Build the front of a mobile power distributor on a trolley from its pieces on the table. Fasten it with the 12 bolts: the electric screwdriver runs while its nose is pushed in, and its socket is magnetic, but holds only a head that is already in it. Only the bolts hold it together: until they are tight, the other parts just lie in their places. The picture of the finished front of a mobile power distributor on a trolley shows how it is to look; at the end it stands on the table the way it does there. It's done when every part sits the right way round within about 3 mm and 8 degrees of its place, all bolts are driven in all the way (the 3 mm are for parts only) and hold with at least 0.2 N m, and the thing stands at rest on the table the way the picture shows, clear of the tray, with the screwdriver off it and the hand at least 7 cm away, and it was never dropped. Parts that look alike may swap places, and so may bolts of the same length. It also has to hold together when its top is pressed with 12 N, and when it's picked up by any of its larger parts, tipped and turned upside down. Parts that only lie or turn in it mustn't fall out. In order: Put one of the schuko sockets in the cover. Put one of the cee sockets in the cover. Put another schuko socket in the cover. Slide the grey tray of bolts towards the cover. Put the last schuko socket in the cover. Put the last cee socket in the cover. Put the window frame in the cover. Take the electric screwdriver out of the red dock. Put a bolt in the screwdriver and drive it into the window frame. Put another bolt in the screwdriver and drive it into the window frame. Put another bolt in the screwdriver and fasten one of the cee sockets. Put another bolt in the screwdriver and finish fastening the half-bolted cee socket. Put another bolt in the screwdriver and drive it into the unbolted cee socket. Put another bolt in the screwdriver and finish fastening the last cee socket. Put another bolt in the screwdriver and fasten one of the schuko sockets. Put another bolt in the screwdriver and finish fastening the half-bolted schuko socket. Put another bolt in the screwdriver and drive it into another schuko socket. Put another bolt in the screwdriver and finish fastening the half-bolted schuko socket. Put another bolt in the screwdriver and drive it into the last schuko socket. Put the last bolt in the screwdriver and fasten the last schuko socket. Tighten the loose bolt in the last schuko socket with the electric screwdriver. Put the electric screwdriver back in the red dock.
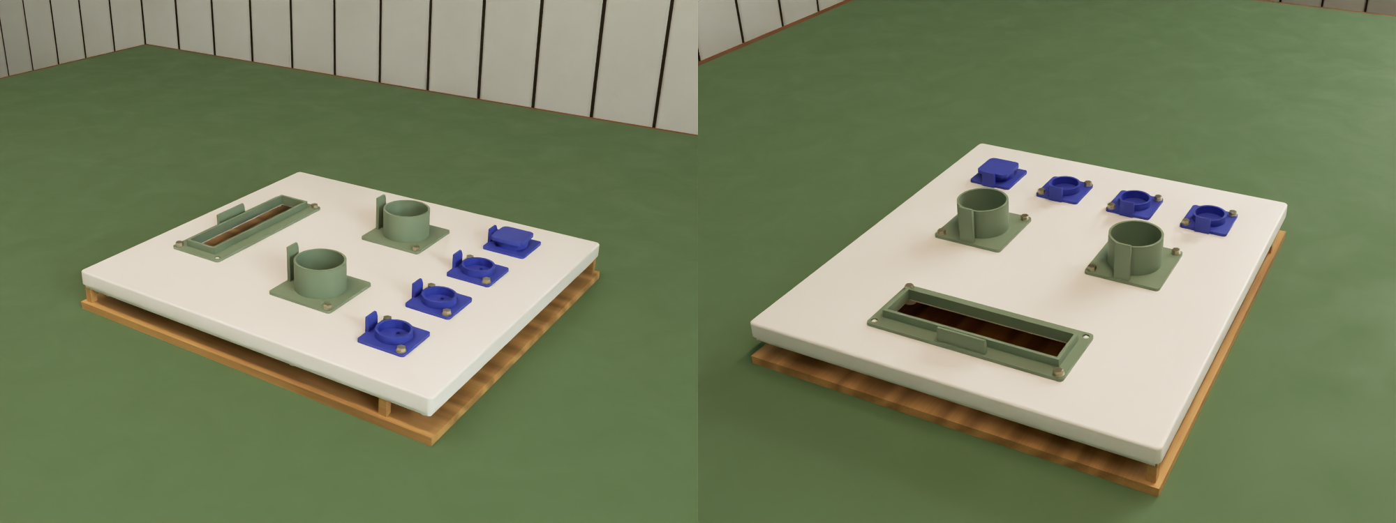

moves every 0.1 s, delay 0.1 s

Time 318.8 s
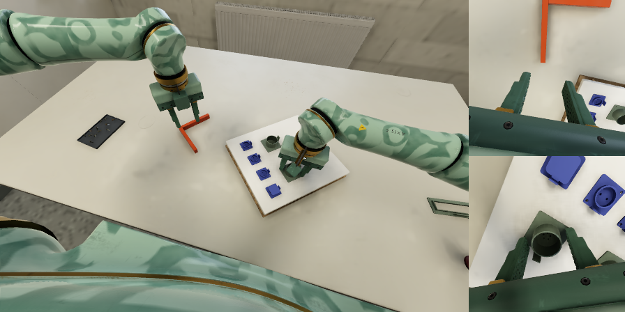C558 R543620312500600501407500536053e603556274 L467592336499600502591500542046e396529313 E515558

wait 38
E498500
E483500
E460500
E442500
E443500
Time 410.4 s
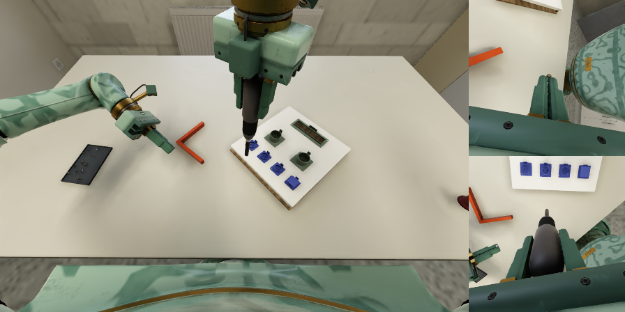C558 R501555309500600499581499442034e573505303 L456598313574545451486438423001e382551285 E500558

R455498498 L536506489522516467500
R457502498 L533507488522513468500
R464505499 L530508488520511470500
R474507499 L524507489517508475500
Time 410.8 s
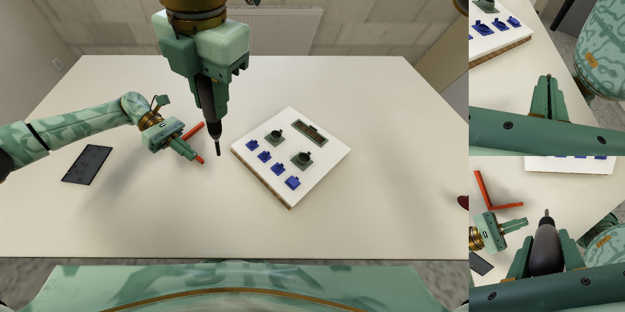C558 R483556309501600499581499442034e556505304 L472603310580524445448481417001e389563286 E500558

R483509499 L517505491513505481500
R492509499 L509502494507503490500
R498507499 L503500497502501497500
R500503499
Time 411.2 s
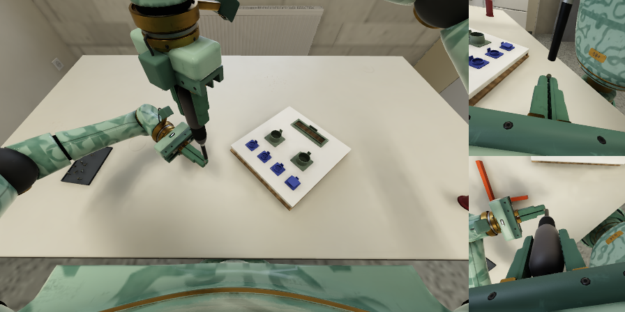C558 R478560308500600499581500442034e552507305 L477605308581517443442500418001e392568286 E500558

hold
R500499499
hold
hold
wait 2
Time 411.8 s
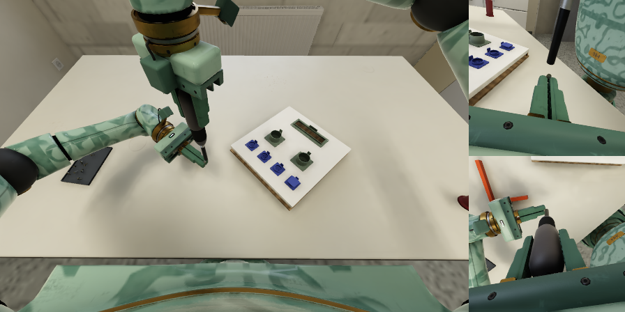C558 R478560308500600499581500442034e551507305 L477605308581517443443500418001e391568286 E500558

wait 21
R500499500
R500500500
R499502499
R498503499
R498503500
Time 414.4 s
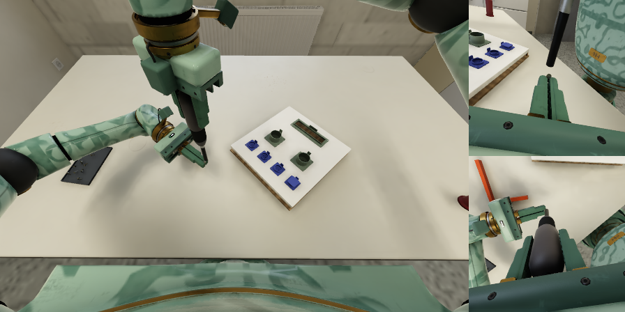C558 R478561309500600499581500442034e551508305 L477605308581517443443500418001e391568286 E500558

R498503500
R498502500
R499502500
R499501500
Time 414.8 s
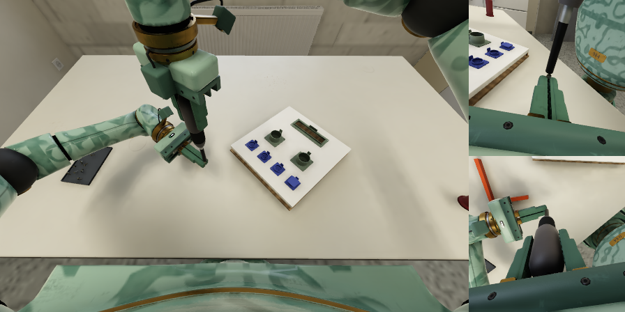C558 R477563309500600499581500442034e550509305 L477605308581517443443500418001e391568286 E500558

R500501500
R500501499
R500502499
R500502498
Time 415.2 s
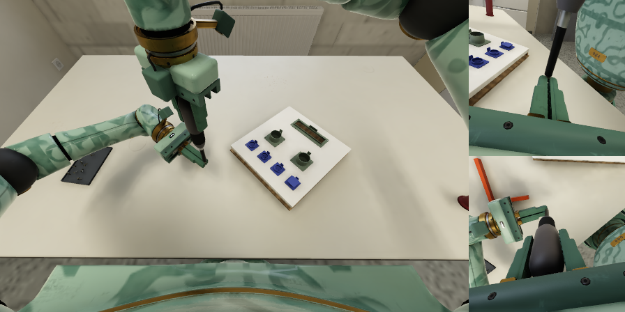C558 R477564309500600500581500442034e550510305 L477605308581517443443500418001e391568286 E500558

R500503498
R500504499 L501497500
R501504499
R501503499
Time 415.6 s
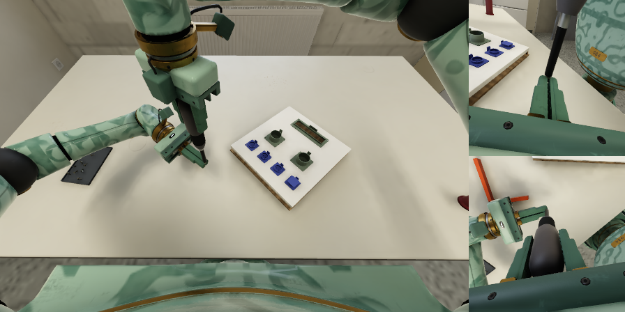C558 R477565309500600500581499442034e550510306 L477605308581518443443500418001e392568286 E500558

hold
R500501500
hold
R499500500
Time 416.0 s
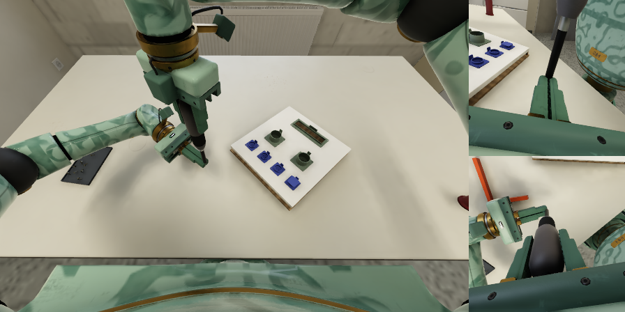C558 R477565309500600499581499442034e550510306 L477605308581517443443500418001e392568286 E500558

R500497499
R500497499500500501500 L500498499
hold
R500499499
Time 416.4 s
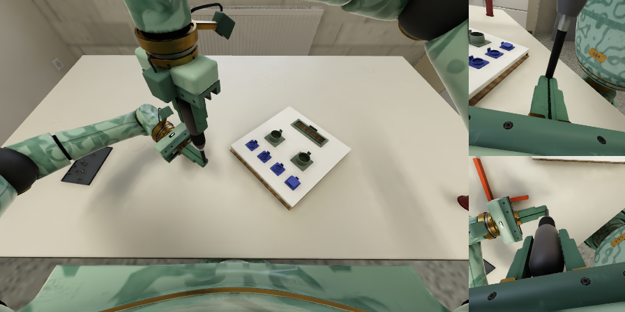C558 R477564309500600499581499442034e550510306 L477605308581517443443500418001e391568286 E500558

hold
hold
hold
hold
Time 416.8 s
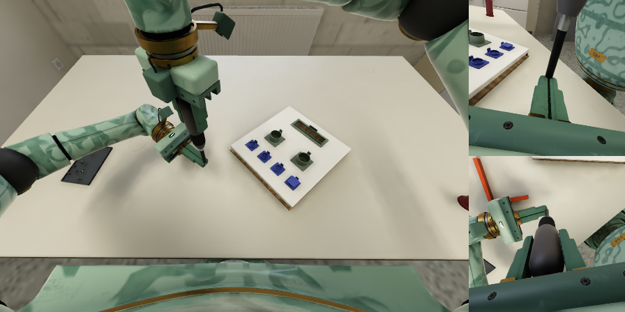C558 R477564309500600499581500442034e550510306 L477605308581517443443500418001e391568286 E500558

hold
hold
hold
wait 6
L500500499500500500520
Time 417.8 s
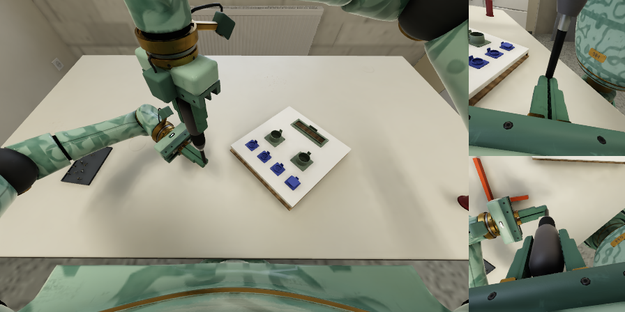C558 R477564309500600499581500442034e550510306 L477605308581517443443500418001e391568286 E500558

hold
hold
hold
hold
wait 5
